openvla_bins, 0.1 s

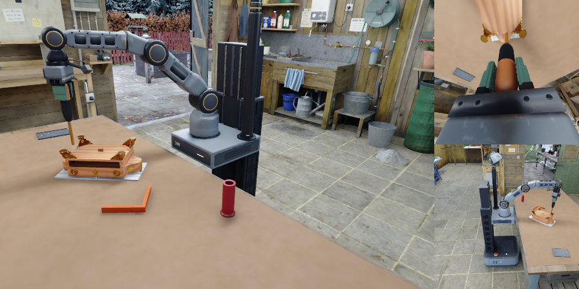R -535 -173 1010, -3 92 39, 4 39 -92, 34. Base. Camera 549, 3 -92 -39

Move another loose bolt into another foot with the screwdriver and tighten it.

129 126 131 127 160 141 54 128 128 128
